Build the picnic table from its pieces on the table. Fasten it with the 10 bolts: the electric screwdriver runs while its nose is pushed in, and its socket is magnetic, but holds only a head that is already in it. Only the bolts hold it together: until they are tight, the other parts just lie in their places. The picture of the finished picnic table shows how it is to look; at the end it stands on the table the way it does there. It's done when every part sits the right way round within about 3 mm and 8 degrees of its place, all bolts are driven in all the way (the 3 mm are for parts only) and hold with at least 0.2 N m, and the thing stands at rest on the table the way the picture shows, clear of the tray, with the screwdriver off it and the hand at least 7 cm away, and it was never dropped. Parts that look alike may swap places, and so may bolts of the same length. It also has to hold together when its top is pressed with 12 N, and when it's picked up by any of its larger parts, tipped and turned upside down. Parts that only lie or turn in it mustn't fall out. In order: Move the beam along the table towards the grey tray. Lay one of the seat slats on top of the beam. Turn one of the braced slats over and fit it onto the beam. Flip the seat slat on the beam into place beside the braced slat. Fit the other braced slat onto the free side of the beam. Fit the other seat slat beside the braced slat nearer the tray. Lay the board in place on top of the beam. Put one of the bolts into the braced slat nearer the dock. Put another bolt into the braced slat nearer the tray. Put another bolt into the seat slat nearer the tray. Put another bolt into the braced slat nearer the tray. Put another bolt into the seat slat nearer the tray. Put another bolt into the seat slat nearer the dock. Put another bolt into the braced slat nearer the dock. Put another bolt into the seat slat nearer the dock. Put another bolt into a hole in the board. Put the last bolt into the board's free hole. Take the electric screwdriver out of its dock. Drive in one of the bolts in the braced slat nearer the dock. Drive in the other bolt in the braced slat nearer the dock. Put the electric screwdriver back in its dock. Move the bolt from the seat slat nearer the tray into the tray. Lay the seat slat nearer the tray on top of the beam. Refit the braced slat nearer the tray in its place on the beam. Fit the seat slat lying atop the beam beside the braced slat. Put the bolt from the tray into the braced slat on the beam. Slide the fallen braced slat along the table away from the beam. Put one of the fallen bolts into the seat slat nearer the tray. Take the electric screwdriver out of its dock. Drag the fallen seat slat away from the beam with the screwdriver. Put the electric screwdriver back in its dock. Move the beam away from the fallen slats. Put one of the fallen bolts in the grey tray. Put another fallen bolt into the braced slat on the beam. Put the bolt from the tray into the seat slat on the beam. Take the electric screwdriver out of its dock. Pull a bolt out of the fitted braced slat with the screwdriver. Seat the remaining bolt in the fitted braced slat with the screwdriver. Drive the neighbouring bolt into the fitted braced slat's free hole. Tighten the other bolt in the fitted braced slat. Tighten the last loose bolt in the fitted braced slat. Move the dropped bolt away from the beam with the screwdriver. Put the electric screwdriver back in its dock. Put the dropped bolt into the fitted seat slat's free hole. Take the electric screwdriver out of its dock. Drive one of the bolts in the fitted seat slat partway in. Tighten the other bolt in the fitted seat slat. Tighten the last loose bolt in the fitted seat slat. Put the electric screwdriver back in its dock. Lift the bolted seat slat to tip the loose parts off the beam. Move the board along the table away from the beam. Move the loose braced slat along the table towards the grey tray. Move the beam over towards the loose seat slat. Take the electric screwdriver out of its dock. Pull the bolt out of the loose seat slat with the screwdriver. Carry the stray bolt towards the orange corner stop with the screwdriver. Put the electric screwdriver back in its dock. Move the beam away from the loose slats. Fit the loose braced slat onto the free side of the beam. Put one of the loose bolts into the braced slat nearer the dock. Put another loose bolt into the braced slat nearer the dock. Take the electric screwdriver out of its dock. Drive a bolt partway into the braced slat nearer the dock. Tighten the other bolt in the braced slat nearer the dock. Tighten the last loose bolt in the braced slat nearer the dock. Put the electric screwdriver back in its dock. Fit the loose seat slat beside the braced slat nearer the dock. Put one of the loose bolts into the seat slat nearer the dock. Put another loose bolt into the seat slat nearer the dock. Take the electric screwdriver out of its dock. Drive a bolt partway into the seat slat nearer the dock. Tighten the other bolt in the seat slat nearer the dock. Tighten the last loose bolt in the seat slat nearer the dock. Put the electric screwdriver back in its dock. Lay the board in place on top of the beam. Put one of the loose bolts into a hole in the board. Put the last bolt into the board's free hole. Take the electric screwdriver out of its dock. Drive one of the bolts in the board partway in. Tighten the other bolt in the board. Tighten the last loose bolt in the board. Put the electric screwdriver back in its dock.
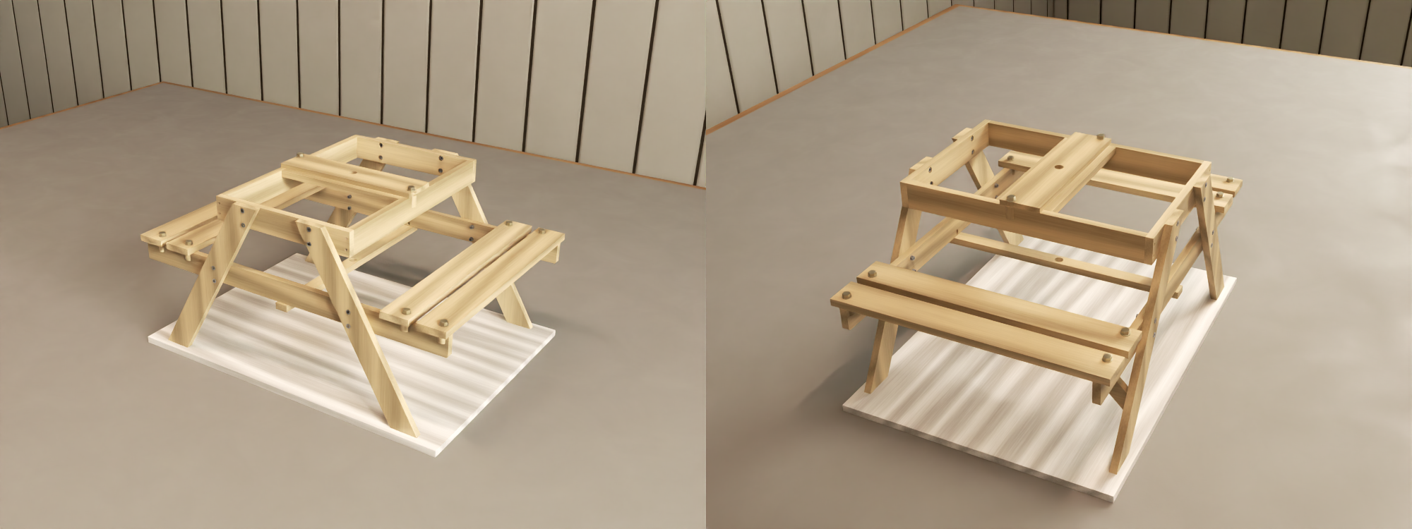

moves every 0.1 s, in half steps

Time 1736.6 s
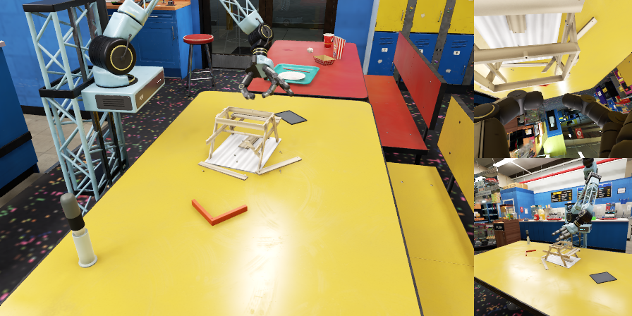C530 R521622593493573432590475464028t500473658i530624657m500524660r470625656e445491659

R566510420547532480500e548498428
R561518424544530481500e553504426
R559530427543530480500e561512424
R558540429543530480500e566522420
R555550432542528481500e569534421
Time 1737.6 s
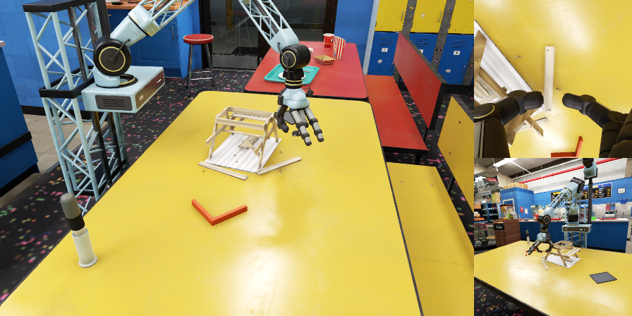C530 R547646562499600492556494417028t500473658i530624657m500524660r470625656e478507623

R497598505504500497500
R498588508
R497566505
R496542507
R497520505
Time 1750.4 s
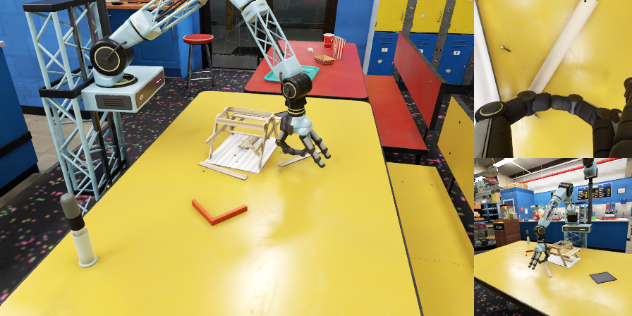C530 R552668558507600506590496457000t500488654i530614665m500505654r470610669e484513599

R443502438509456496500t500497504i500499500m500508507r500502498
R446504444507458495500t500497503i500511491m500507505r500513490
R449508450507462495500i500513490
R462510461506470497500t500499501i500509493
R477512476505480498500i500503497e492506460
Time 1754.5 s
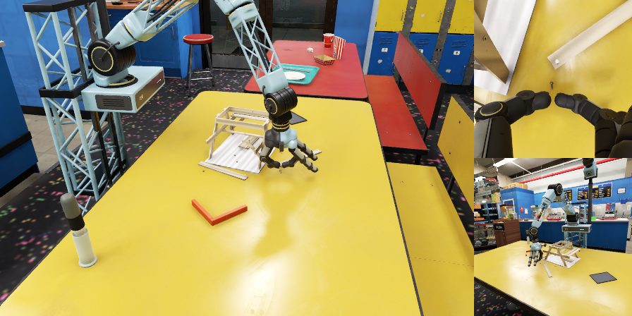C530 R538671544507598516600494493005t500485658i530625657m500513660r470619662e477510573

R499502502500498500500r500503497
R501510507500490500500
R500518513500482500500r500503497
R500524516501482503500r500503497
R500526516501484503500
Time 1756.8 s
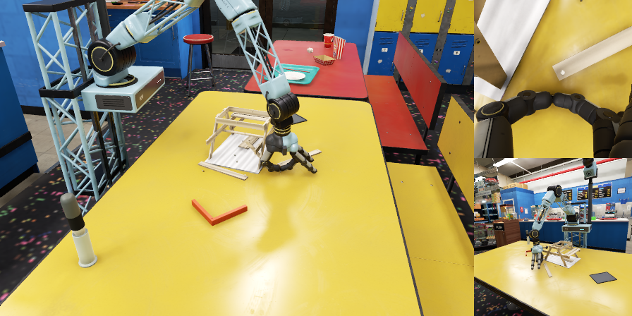C530 R538677548504598517600495507000t500486658i530623658m500509661r470621661e480514572

R502482488i500498501
R502482483t500501500i500500499r500498501
R501486485i500501499r500498502
hold
hold
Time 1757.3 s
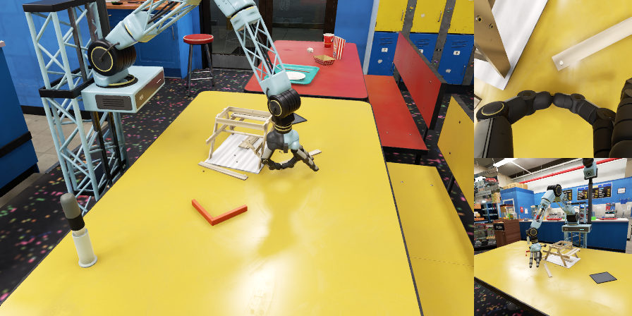C530 R539673544504598517600495507000t500486658i530618663m500509660r470621661e478512571

Rr500501499
hold
hold
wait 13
Rt500501499
hold
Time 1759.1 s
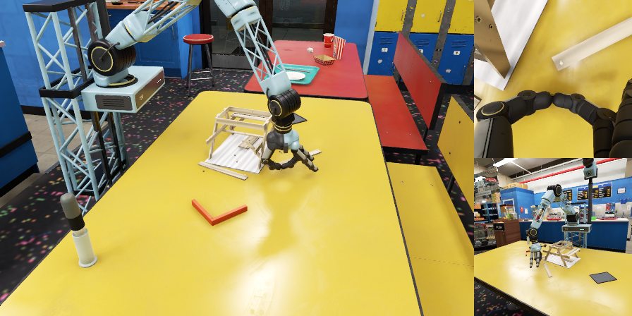C530 R539673544504598517600495507000t500486658i530619662m500509660r470619662e478512571

hold
hold
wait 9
Ri500502498
R502496501t500502499i500501499m500498499r500501499
R503490506500498500500i500499500r500499500
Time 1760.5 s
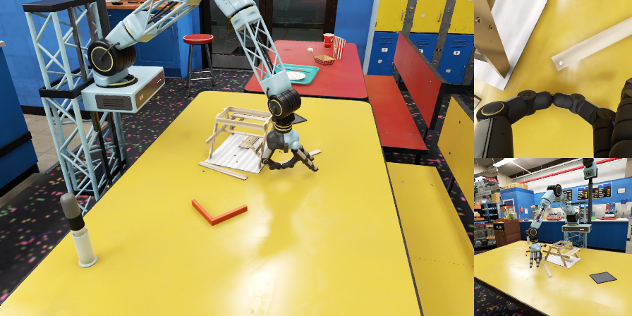C530 R539672544504598517600495507000t500487658i530617664m500510660r470618663e478512571

R510488519500492500500m500497499
R519488537500486500500i500501499r500500499
R531492557500480500500r500503498
R538496573500474500500i500504497e516506542
R542500583500470500500
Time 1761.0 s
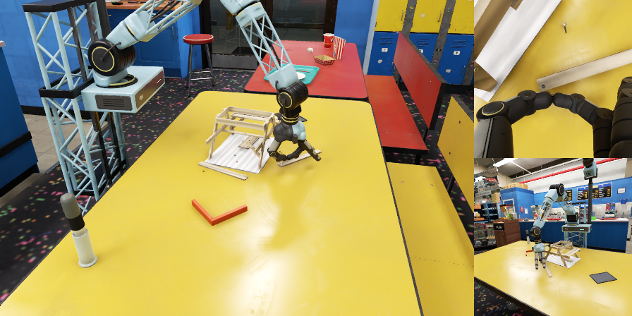C530 R546670558501598518597495525000t500487658i530614666m500509660r470615665e480512578

R541500588500470500500r500502498
R538500591502470501500
R537498592501468498500
R534498593501468498500e514512550
R531496594500470500500
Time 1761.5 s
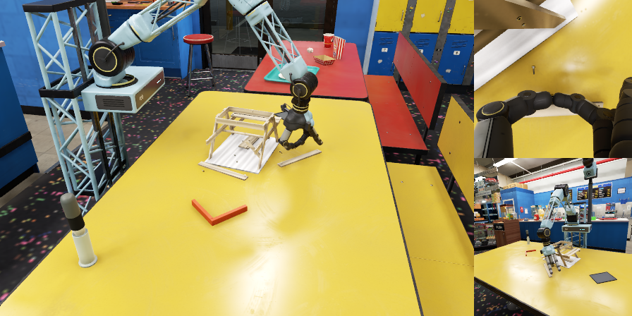C530 R555670581496598518586494550000t500487658i530615665m500509660r470612668e484515590

R530500593500470500500
R526500591500470500500
R521500593500470500500
R518496598500470500500
R516496597500470500500
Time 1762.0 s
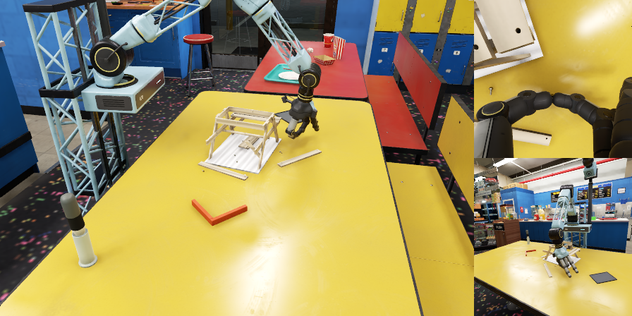C530 R562669609490598515567495574000t500487658i530615665m500509660r470611668e487519603

R514498596500470500500
R514498596500470500500e507514554
R512498597500470500500
R507498597500470500500
R500502598500472500500
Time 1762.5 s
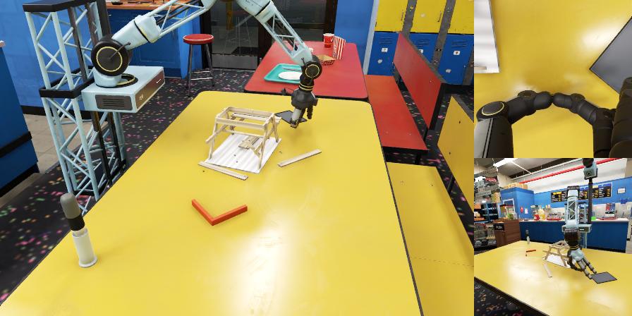C530 R565669635486598512543495590000t500487658i530615665m500509660r470611668e489523617

R496500600501472498500
R495496602501470498500
R493496598498470499500e495514561
R491498597498472499500
R488500591498474499500
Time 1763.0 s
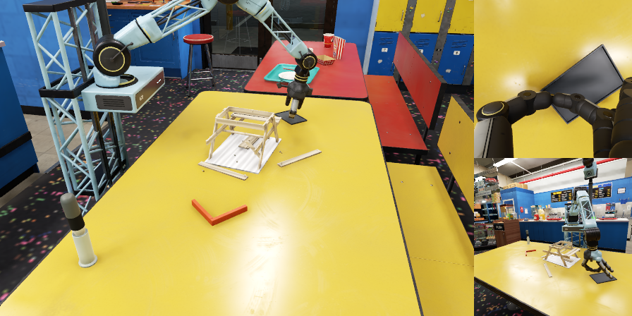C530 R563669662484599507517496598000t500487658i530615665m500509660r470611668e488526632

R488502578500476500500
R491510559500482500500
R494514540500488500500
R498514521
R499512506
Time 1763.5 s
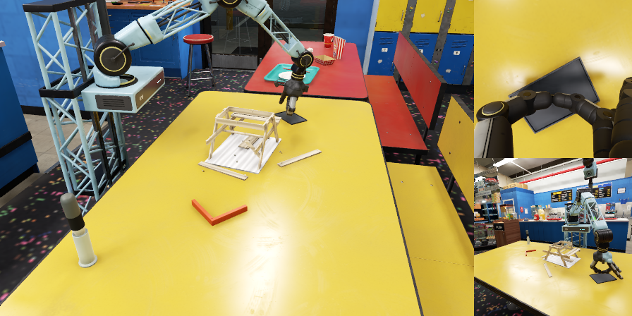C530 R561671674483599504505496600000t500487658i530615665m500509660r470611668e488530639

R500508500
Rm500497498
hold
hold
hold
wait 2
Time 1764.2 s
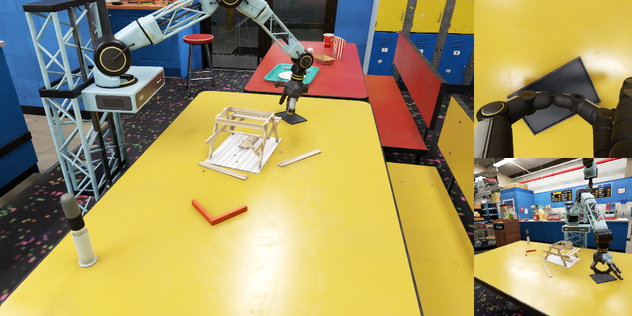C530 R561672674483599505505496600000t500487658i530615665m500509660r470611668e488531639

hold
Rm500498499
R501504498r500506496
R501510498t500501499i500503498r500507495
R500516500i500503497m500499499
R500518500i500504497r500504497
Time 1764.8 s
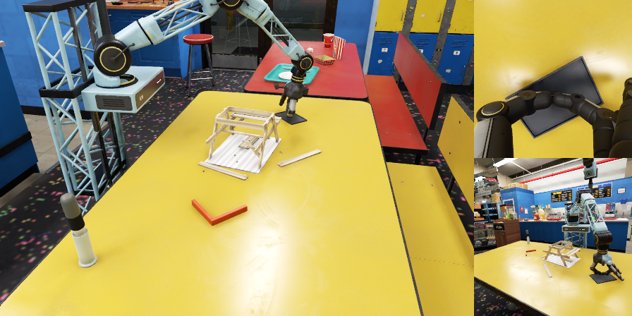C530 R561675674483598505505496600000t500487658i530617664m500509660r470617664e489532639

R500516500
R500510500t500501500i500499500
R500504500m500499500r500499500
Rt500499500i500499501m500500501r500498501
R498500499m500501500r500499501
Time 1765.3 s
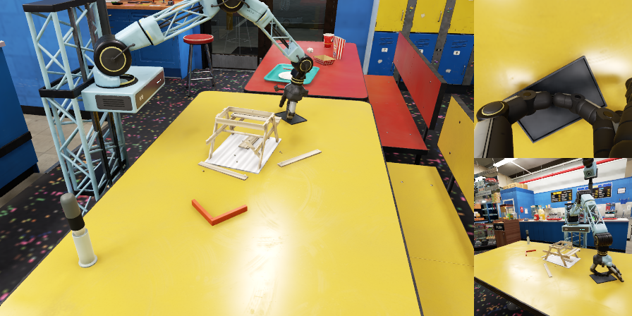C530 R561677674483599505505496600000t500487658i530617663m500510660r470617663e490534640

Rt500498500
Ri500500499m500503500r500501500
Rt500499500i500503497m500503500r500504497
Ri500505496r500505496
Ri500505495r500505495
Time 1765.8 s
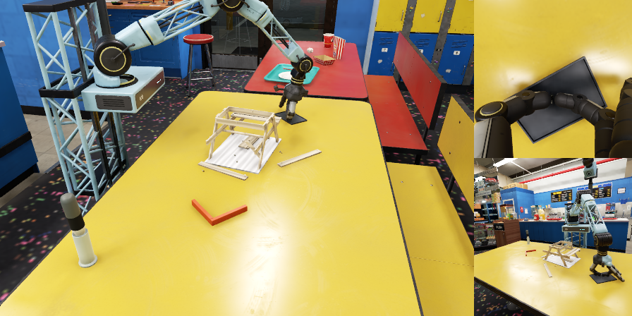C530 R561677674484599505505496600004t500485658i530618663m500513660r470621660e490534640

Ri500505496r500504496
Ri500505496r500504497
R503494499i500508493r500503497
R503486499i500505496r500504496
R507476499i500503497
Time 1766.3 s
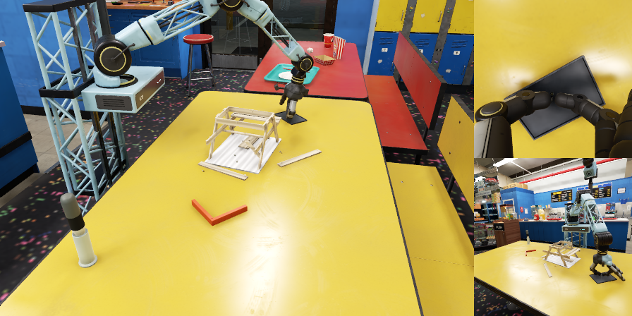C530 R561675674484599505505496600005t500485658i530624658m500513660r470623658e489533639

R512468499
R512470499
R509480500
R507490499
hold
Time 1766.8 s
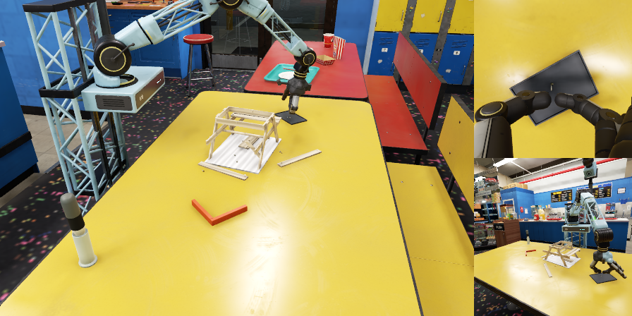C530 R564669673484599505505496600005t500485658i530625657m500513660r470625657e489531639

hold
hold
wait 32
R498500499497506501500
R497500501497516501500
R497498501495530502500
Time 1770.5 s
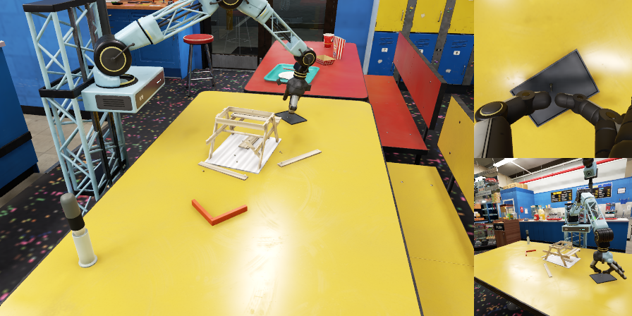C530 R564669674483599505513498599005t500485658i530625657m500513660r470625657e488531640

R498496499490542502500e489498528
R498496499489554503500
R497498501487562502500
R497498496487564502500
R496498500487562502500
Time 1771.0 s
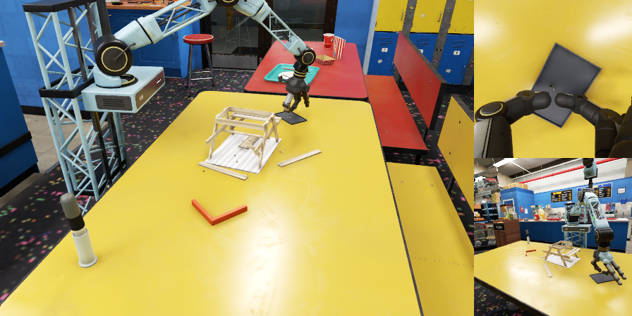C530 R563669673483598503563509577005t500485658i530625657m500513660r470625657e486531647

R496498500487562502500
R496498500486564501500
R496496500486564501500e486504535
R496498500487564502500
R497500501488562501500
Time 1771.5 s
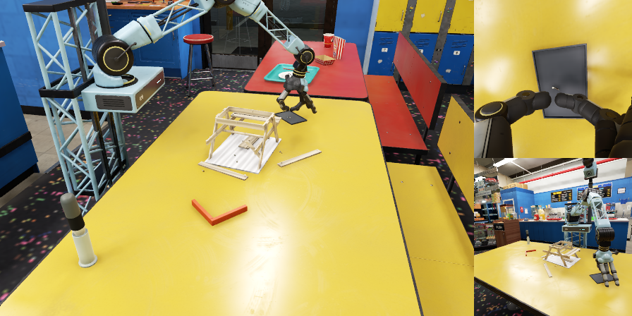C530 R562668673482598501595517526005t500485658i530625657m500513660r470625657e483532655

R496500498487562500500
R496498500487564500500
R496498500487564500500
R496498498487564500500e485508533
R496496500487564500500
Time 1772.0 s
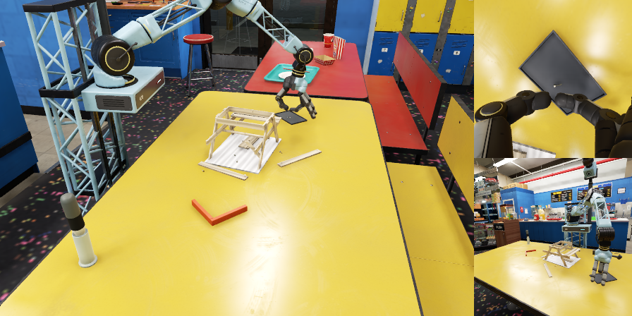C530 R561668673483598499592516464005t500485658i530625657m500513660r470625657e479533662

R496498500487562500500
R496498498488562498500
R496498498488564498500
R496498500488564498500
R496498498488564498500e487512529
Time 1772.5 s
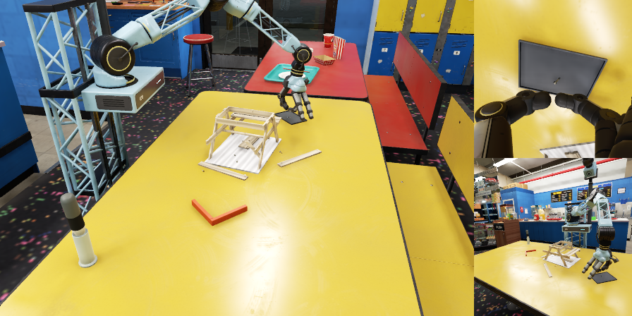C530 R560667673483599498555508417005t500485658i530625657m500513660r470625657e476535669

R498498499488562498500
R497500501489560499500
R497502501489558499500
R498506499490548497500
R500510500492534498500
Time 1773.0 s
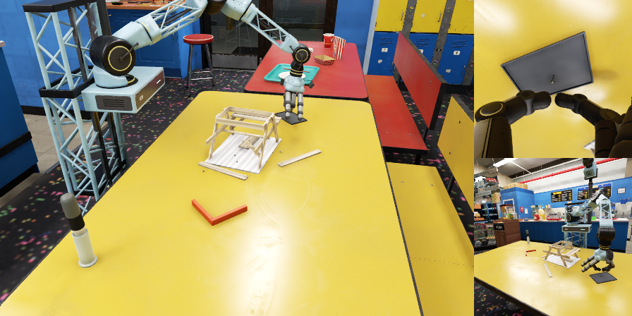C530 R560668673483599497506498400005t500485658i530625657m500513660r470625657e473538675

R500512500496520500500
R500510500500508500500
R500504500501502498500
hold
R500500500
hold
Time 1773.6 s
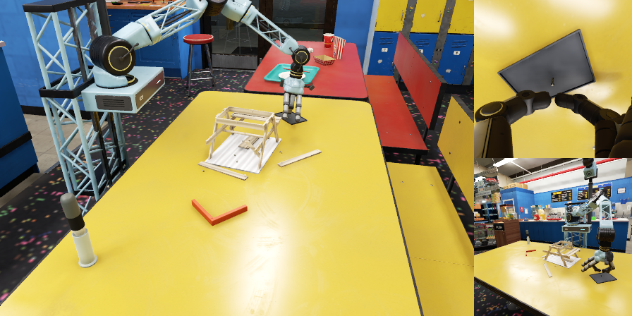C530 R560670673484599497499497400005t500485658i530625657m500513660r470625657e473540676

hold
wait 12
R501504498
R505514498499498502500
R507524499
R507530499500498500500
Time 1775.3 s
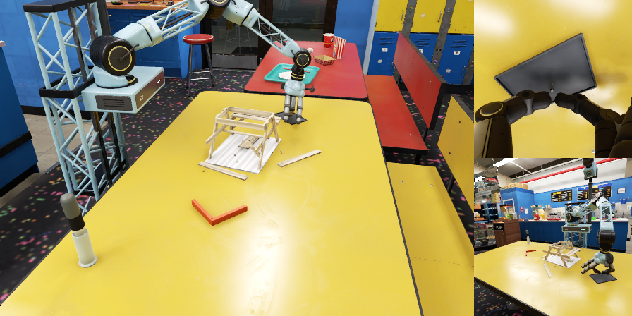C530 R561674673483598496501496400005t500485658i530625657m500513660r470625657e474543676

R503528499
R500518500e502514505
R498510499
hold
hold
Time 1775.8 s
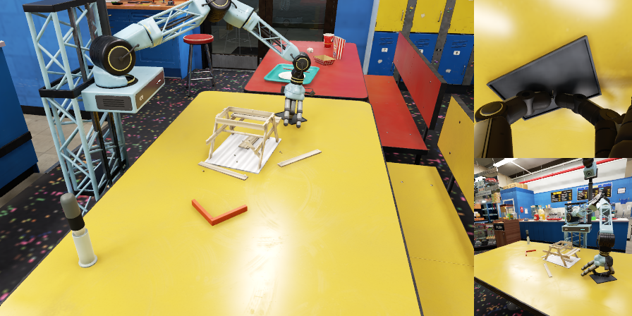C530 R561677673483599496501496400005t500485658i530625657m500513660r470625657e475546676

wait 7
Rt500501500m500499500
Rt500504500m500495500
Rt500505500
Rm500495500
Rt500500499i500499501m500499499r500499501
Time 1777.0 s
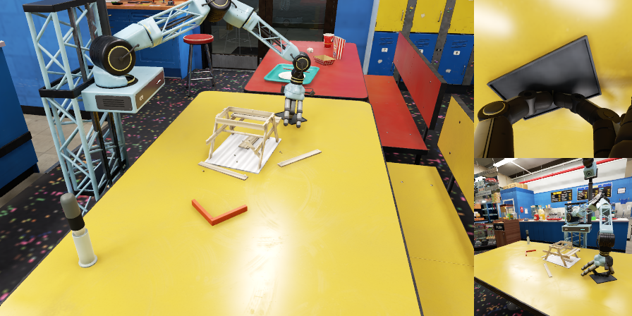C530 R561677673483599496501496400000t500488658i530625657m500510661r470625657e475546676

Rt500499499i500497502r500497502
Ri500496503r500496503
R500498500i500497503r500497503
R500494500i500498502
R500486500r500498502
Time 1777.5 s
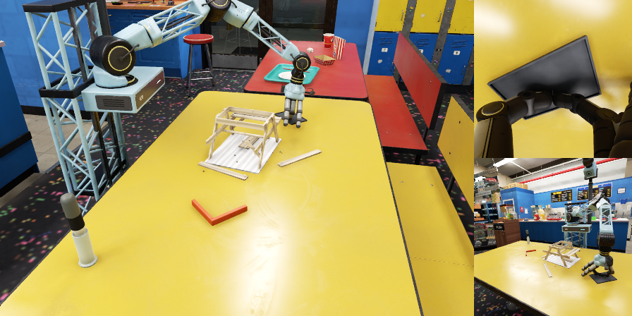C530 R561677673483599496501496400000t500487658i530621660m500510660r470621660e475546676

R498480499
R498478499
R500478500
R501486498
R501494498
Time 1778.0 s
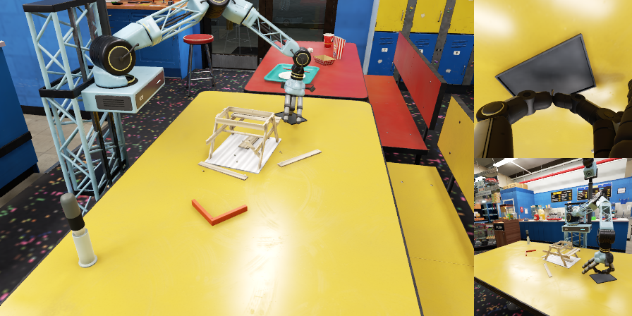C530 R561672673483599496501497400000t500487658i530620661m500510660r470619661e474542676

hold
R500500500
hold
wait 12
Rt500501499
hold
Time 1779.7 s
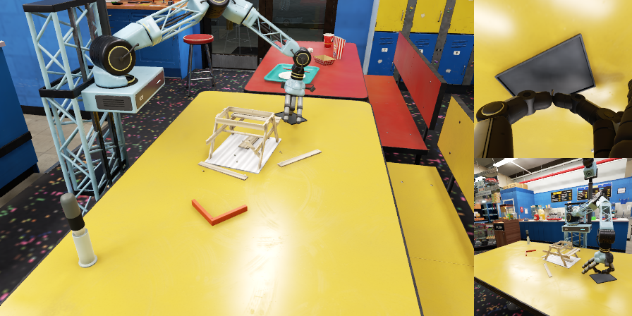C530 R561672673483599496501496400000t500487658i530620661m500510660r470619661e474543676

hold
hold
hold
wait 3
R496496498499498502500t500501499i500498501m500498499r500499501
R494490494498496504500t500502499i500496503r500496503
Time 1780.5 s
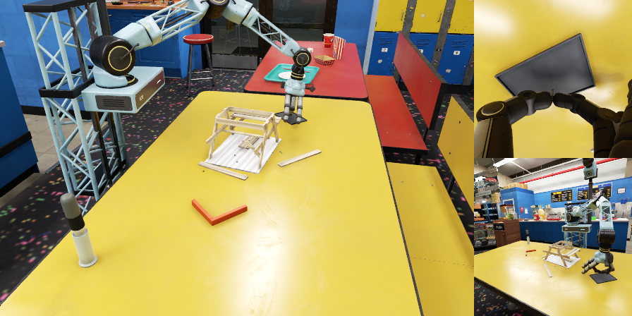C530 R561671673483598496502496400000t500487657i530619662m500510660r470619662e474542676

R482480488494492508500i500494504r500494504
R465472477485482515500i500495504r500495504
R447466467476472523500i500495503r500496503
R432464457470464531500i500497502r500497502
R422466451467458537500i500498502r500497502e473518542
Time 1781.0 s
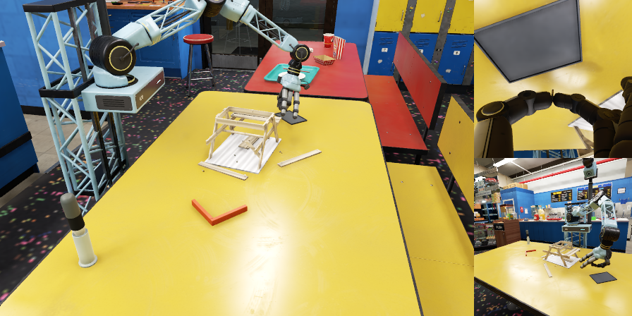C530 R549664665470592476523483404000t500487657i530611667m500510660r470612667e470541680

R418468449465454540500i500499501
R419470452464452542500
R419470452465452540500
R420468450466452538500
R422468451466452538500
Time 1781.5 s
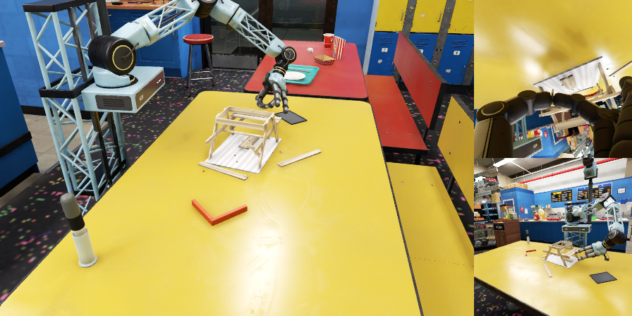C530 R529656652461570440564473428000t500487657i530610668m500510660r470611668e459544693

R423470452467452537500
R422472451467452537500
R422472451468452535500
R421476453468452535500e403508562
R423480457471454532500
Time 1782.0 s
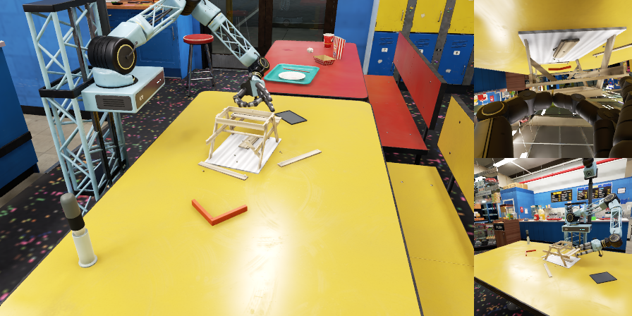C530 R509648638477537410594485470000t500487657i530610668m500510660r470611668e437544708

R433488464475460525500
R452498472481470519500
R471508482489482512500
R486514492494490506500
R495512497
